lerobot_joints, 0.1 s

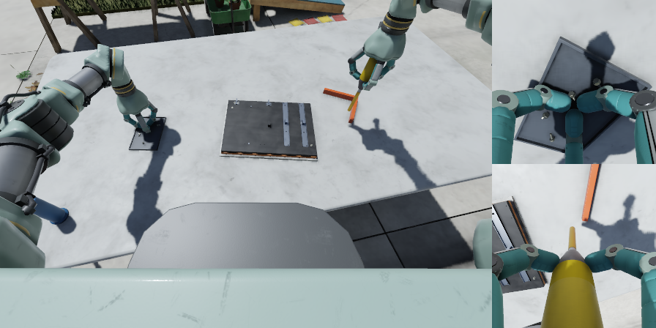R joints 102 32 -119 49 -97 97 -62, 636 -354 933, -3 -1 -100, -70 -71 3, 28, tips 0 -24 131, 19 9 132, -19 10 132. L joints 69 32 -73 45 -135 104 -55, 604 353 767, -9 -5 -99, 84 -55 -5, 8, tips 0 12 132, 11 -6 133, -10 -6 133. Torso joints 336. Base. Head 0 59. Camera 96 0 1355, 52 0 -86, 0 -100 0
{"right_j1.pos": 101.7, "right_j2.pos": 31.8, "right_j3.pos": -119.2, "right_j4.pos": 49.5, "right_j5.pos": -97.1, "right_j6.pos": 96.9, "right_j7.pos": -61.9, "right_grip.pos": 20, "right_thumb_x.pos": 0.0, "right_thumb_y.pos": -24.0, "right_thumb_z.pos": 131.5, "right_index_x.pos": 18.6, "right_index_y.pos": 9.5, "right_index_z.pos": 131.8, "right_middle_x.pos": -18.9, "right_middle_y.pos": 9.7, "right_middle_z.pos": 132.0, "left_j1.pos": 69.5, "left_j2.pos": 32.5, "left_j3.pos": -73.4, "left_j4.pos": 44.9, "left_j5.pos": -134.8, "left_j6.pos": 103.7, "left_j7.pos": -55.0, "left_grip.pos": 6, "left_thumb_x.pos": 0.0, "left_thumb_y.pos": 12.1, "left_thumb_z.pos": 132.4, "left_index_x.pos": 11.0, "left_index_y.pos": -5.8, "left_index_z.pos": 132.5, "left_middle_x.pos": -10.3, "left_middle_y.pos": -5.8, "left_middle_z.pos": 132.6, "t1.pos": 336.2, "forward.pos": 0.0, "left.pos": 0.0, "turn_left.pos": 0.0, "pan.pos": 0.1, "tilt.pos": 58.5}

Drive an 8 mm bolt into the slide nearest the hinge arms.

{"right_j1.pos": 101.8, "right_j2.pos": 31.8, "right_j3.pos": -119.2, "right_j4.pos": 49.6, "right_j5.pos": -97.2, "right_j6.pos": 96.9, "right_j7.pos": -61.8, "right_grip.pos": 9, "right_thumb_x.pos": -1.0, "right_thumb_y.pos": -2.9, "right_thumb_z.pos": 116.4, "right_index_x.pos": -3.6, "right_index_y.pos": -4.2, "right_index_z.pos": 112.8, "right_middle_x.pos": 7.9, "right_middle_y.pos": -6.6, "right_middle_z.pos": 108.0, "left_j1.pos": 69.3, "left_j2.pos": 32.3, "left_j3.pos": -73.3, "left_j4.pos": 44.4, "left_j5.pos": -134.7, "left_j6.pos": 103.3, "left_j7.pos": -55.1, "left_grip.pos": 6, "left_thumb_x.pos": 0.0, "left_thumb_y.pos": 12.2, "left_thumb_z.pos": 132.8, "left_index_x.pos": 11.3, "left_index_y.pos": -5.9, "left_index_z.pos": 132.7, "left_middle_x.pos": -10.5, "left_middle_y.pos": -6.0, "left_middle_z.pos": 132.8, "t1.pos": 336.2, "forward.pos": -0.1, "left.pos": 0.1, "turn_left.pos": 0.0, "pan.pos": 0.1, "tilt.pos": 58.5}
